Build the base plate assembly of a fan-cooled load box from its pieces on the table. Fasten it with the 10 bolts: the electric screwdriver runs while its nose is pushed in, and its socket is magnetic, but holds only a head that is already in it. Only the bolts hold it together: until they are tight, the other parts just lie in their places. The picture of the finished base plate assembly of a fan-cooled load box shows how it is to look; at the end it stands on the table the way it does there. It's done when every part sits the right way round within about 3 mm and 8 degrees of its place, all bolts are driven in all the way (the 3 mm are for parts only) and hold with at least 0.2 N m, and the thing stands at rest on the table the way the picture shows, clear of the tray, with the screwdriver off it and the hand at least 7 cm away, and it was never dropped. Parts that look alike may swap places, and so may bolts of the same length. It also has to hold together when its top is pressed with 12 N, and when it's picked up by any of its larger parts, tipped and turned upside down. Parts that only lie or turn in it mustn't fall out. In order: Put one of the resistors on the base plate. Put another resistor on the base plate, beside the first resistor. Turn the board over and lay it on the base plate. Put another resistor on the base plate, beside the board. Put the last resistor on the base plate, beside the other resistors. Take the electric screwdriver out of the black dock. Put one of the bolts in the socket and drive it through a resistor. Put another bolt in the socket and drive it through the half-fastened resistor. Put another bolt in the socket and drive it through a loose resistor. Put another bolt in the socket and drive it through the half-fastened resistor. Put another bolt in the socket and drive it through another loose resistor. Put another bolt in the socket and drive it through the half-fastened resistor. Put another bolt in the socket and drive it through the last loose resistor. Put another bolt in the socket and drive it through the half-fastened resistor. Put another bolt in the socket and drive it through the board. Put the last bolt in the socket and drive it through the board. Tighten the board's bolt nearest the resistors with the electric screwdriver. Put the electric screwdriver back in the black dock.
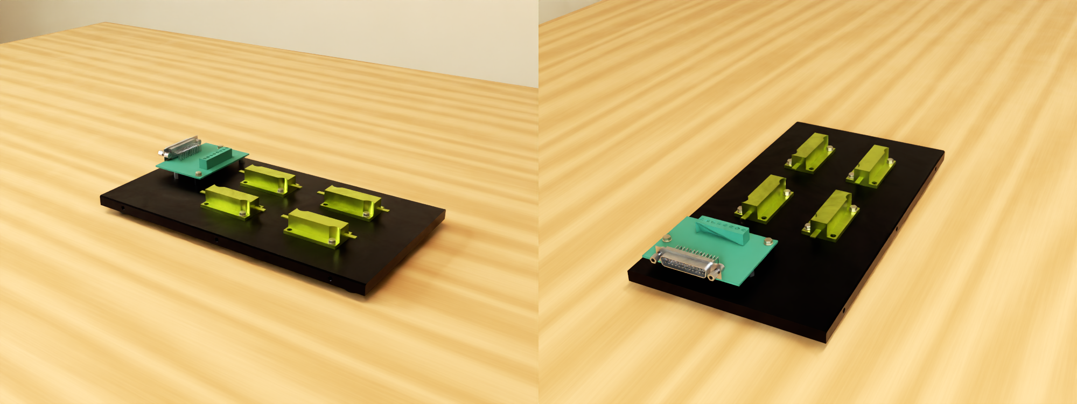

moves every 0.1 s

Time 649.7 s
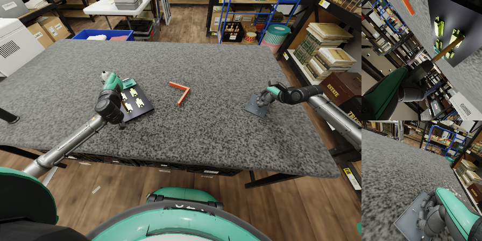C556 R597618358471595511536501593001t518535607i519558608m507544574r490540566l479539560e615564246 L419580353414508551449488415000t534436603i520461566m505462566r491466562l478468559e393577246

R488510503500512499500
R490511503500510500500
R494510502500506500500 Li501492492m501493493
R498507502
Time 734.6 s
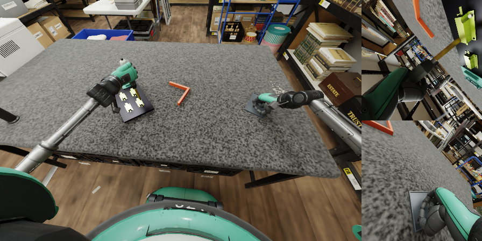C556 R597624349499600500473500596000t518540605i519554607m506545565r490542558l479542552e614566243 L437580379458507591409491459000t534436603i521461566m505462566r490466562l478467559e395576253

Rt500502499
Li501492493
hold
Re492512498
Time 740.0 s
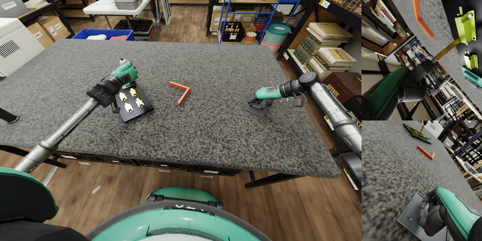C556 R595623353499600500412499548000t517540605i519553607m506545565r490542558l479542552e603565263 L437580379458507591409491459000t534436603i521461566m505462566r490466562l478467559e395576253

R500504501
Li501492492
hold
Rt500503499
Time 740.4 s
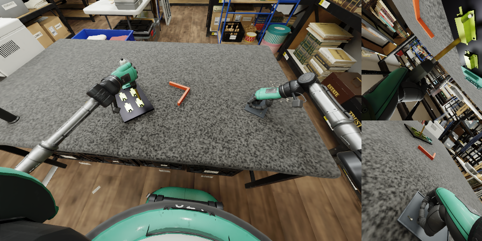C556 R595624353499600500412499548000t518540606i520553607m506545565r490542558l479542552e603565264 L437580379458507591409491459000t534436603i521461566m505462566r490466562l478467559e395576253

hold
hold
Rt500502499i500497499 Li500492492
Rt500501500i500499500
Rt500499500i500501500 Ll500491488
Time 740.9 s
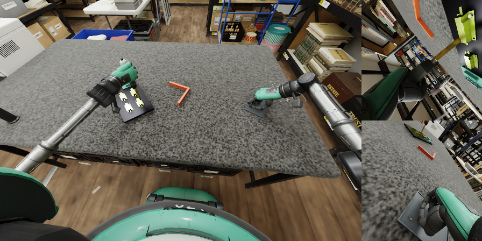C556 R595624353499600500412499548000t518540606i519553607m506545565r490542558l479542552e603565264 L437580379458507591409491459000t534436603i520460566m505462566r490466562l478467559e395576253

hold
Rt500498500i500502500
Rt500498500i500502500
hold
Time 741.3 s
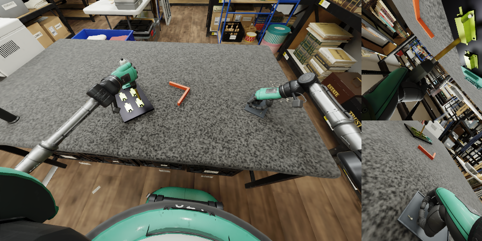C556 R595624353499600500412499548000t518538606i519555607m506545565r490542558l479542552e603565264 L437580379458507591409491459000t534436603i520460566m505462566r490466562l478467559e395576253

Ri500502501
Rt500499500i500503501 Li501492492
Rt500498500i499504501
hold
Ri499503500
hold
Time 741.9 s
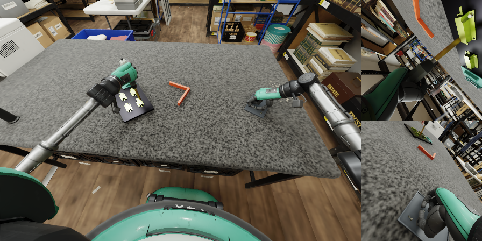C556 R595624353499600500412499548001t518536606i519559607m506545565r490542558l479542552e603565264 L437580379458507591409491459000t534436603i520460566m505462566r490466562l478467559e395576253

hold
hold
Li502492492
Ri500500501
Ri501499501
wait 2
R500499501
R500497501i500499500 Li501492493
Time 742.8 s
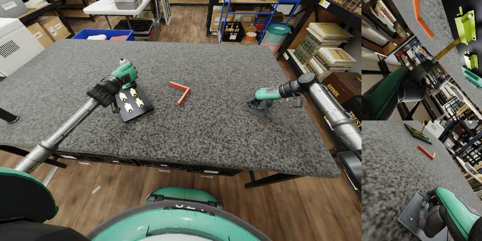C556 R595624353499600500412499548001t518536606i520558608m506545565r490542558l479542552e603565264 L437580379458507591409491459000t534436603i521461566m505462566r490466562l478467559e395576253

R500492501i499500500m500500501r500500501l500500501
R501488500500501500500m500499505r500500502l500500502
R501485500500505500500t500499500i499501500m500499507r500497504l501498505
R500485500500510500500m500499507r500497504l501498504 Li500492492r500493493
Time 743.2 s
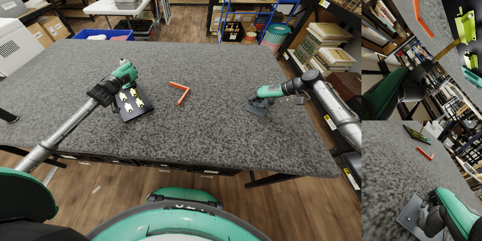C556 R596619353499600500413499550000t518536606i519558608m506544569r490541560l479541554e605565262 L437580379458507591409491459000t534436603i521460566m505462566r490466562l478467559e395576253

R500488500500517500500m500500505r500498504l500499503
R499493499500523500500m500500502l500500502
R499497498500528500500m500500502r500500502l500500502
R499498498500532500500i500501500
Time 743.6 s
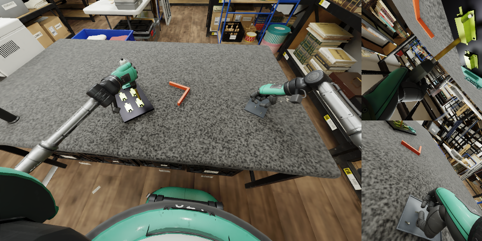C556 R595616352500600500432500573001t518535606i518559608m506543573r490539564l479540558e610566254 L437580379458507591409491459000t534436603i520460566m505462566r491466562l478467559e395576253

R499499498500534500500t500499501r500501501
R498499498500534500500r500501501l500499501 Lr499493493
R498500498500534500500r500501501
R499501498500534500500
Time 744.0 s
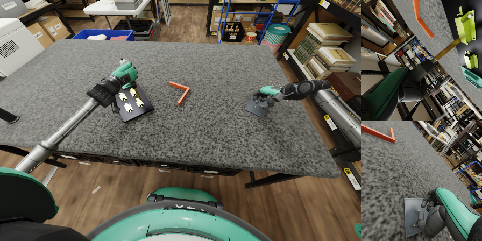C556 R595615351500600500473500596002t517534607i518560608m506543574r490540565l478539560e613567245 L437580379458507591409491459000t534436603i520460566m505462566r491466562l478467559e395576253

R499501499500534500500r500500501
R499500499500535501500
R499500499501535501500 Li501492492
R499501498501534501500e490512503
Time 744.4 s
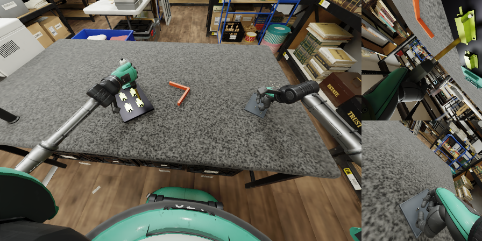C556 R595616350499600501520499598003t518534607i518560608m506543574r490540566l478539560e611570243 L437580379458507591409491459000t534436603i520460566m505462566r491466562l478467559e395576253

R499501498502534501500
R500501498504534502500
R499501498505534503500
R499502497506534504500 Li502492492
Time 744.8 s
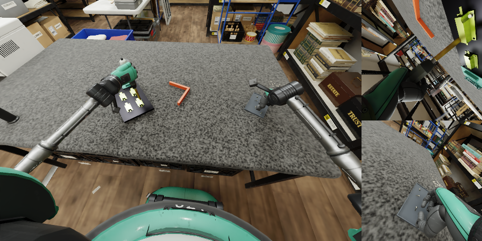C556 R595615349498600507562496578003t518534607i518560608m506543574r490540566l478539560e606576245 L437579379458507591409491459000t534436603i520460566m505462566r491466562l478467559e395576253

R499502497506533504500
R499502497506533503500
R499503497506534503500e478512512
R498503496506534503500
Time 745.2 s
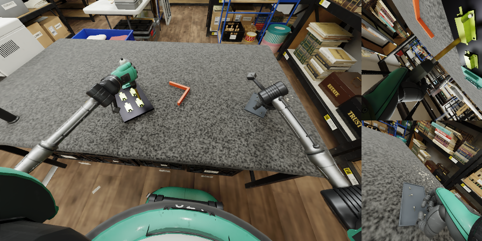C556 R595616348498598518591494542003t518534607i518560608m506543574r490540566l478539560e597582248 L437579379458507591409491459000t534436603i521461566m506462566r491466562l478467559e395576253

R498503496506533504500
R497502497506533504500 Li501492493
R498502497505531503500
R498502498504527503500
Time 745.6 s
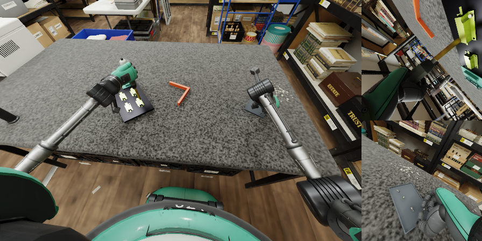C556 R595616347504596527600497497003t518534607i518560608m506543574r490540566l478539560e587586253 L437579379458507591409491459000t534436603i521461566m506462566r491466562l478467559e395576253

R498502499504521502500 Li500492492
R498501500503515501500
R499500500501509500500
R500500500 Lm499493492
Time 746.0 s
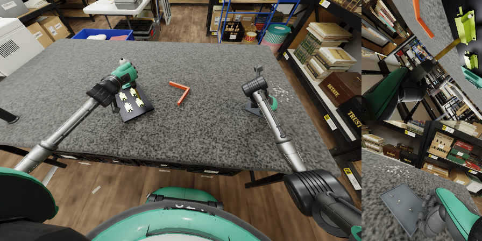C556 R594616347508595530597500474003t518534607i518560608m506543574r490540566l478539560e582586257 L437579379458507591409491459000t534436603i520460566m505462566r491466562l478467559e395576253

hold
hold
hold
Lm500493493
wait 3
Li501492492
hold
hold
Lm501493493
hold
hold
Li502492492
hold
Lr499493492
hold
hold
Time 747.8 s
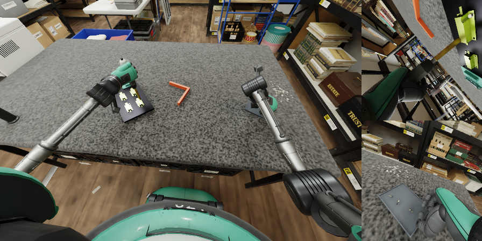C556 R594617346509595530597499474003t518534607i518560608m506543574r490540566l478539560e582586257 L437579379458507591409491459000t535436603i521461566m505462566r490466561l478467559e395576253

Lm499493493
hold
Li500491493r499493493
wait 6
Lm500492493
hold
Li502492492
hold
Lm501492493r500493493l499491488
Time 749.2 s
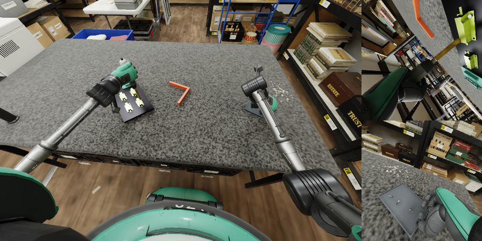C556 R594617347509595530597499474003t518534607i518560608m506543574r490540566l478539560e582586257 L437579379458507591409491459000t534436603i521461566m506462566r491466562l478467559e395576253

hold
Li501492492
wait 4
R500501502 Lr499493493l500491488
R501502505500499501500 Lm499493493
R502505510500497501500 Li500492492
R502508513500496500500e502495506
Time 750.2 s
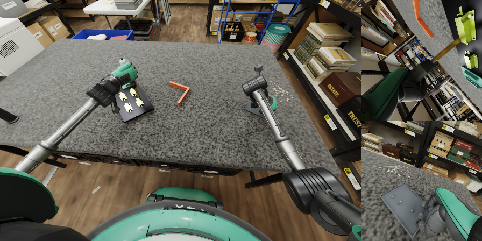C556 R595617348507595530597500475003t518534607i518560608m506543574r490540566l478539560e582586258 L437579379458507591409491459000t534436603i520461566m505462566r491466562l478467559e395576253

R501511514500496500500
R501511510500497500500
R500511505
R500509502
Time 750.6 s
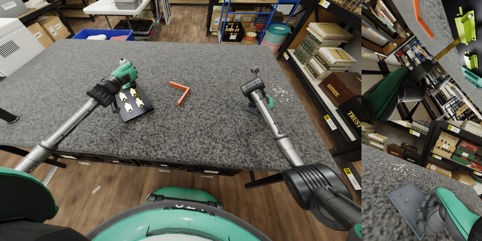C556 R595622352506595530598500480003t518534607i518560608m506543574r490540566l478539560e582585259 L437580379458507591409491459000t534436603i520460566m505462566r491466562l478467559e395576253

R499506501 Li501492492
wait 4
Lm501493493
hold
R501501501
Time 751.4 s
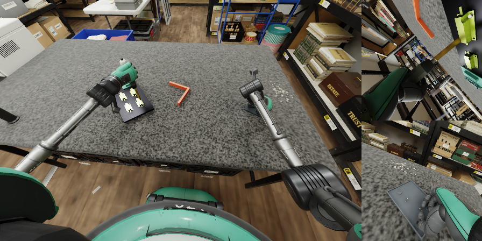C556 R595623352506595530598500480003t518534607i518560608m506543574r490540566l478539560e581585259 L437580379458507591409491459000t534436603i520460566m506462566r491466562l478467559e395576253

hold
R501502501
R500502501
Li502492492m500493493
Rt500501500i500499500
hold
Rt500503498i500496498m500500497r500501498l501501498
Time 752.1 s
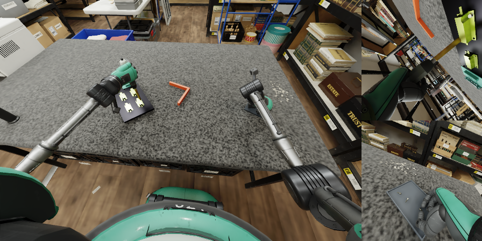C556 R596624353506595530598500480001t518535606i518559608m506543574r490540566l478539560e581585259 L437580379458507591409491459000t534436603i521461566m506462566r491466562l478467559e395576253

R499502501r500500497 Lm499493493
Rt500503499m500500497l501500497 Li501492492
Rm500500497r500500497l500500497
Ri500499500m500500497r500500497
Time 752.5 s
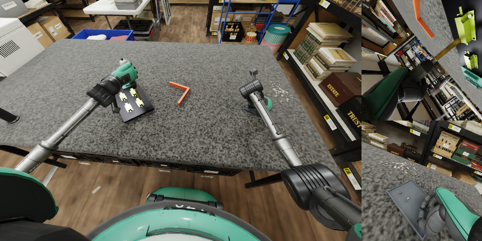C556 R595624353506595530598500480000t518538604i519556606m507543571r490540563l479539557e581585259 L437580379458507591409491459000t535436603i521461566m505462566r491466562l478467559e395576253

Rt500501500m500500497r500500497l500500498 Li500492492
Rt500501500m500500497r500500497l500501498
R500501500t500501500i500499500m500500497l500501498
Rm500500497r500501498l500501498
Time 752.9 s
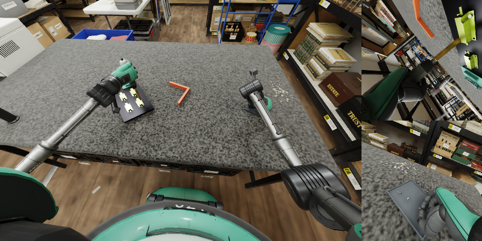C556 R595624353506595530598500480000t518539604i519555606m507543567r490540559l479540554e581585259 L437580379458507591409491459000t534436603i520461566m505462566r491466562l478467559e395576253

Rt500501500i500499500m500501498l500501498 Lm500493493
R500502501t500501500i500499500
Rr499501499
R500501501t500501500
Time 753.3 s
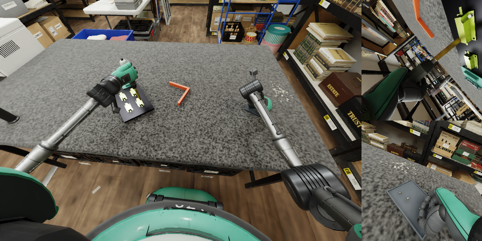C556 R595624353506595530598500480000t518540604i519554606m507544565r490541558l478541552e581585259 L437580379458507591409491459000t534436603i520461566m505462566r491466562l478467559e395576253

Rr499501499
Ri500499500 Lm501493493
R500502501 Li501492492
Rt500501500r500501500
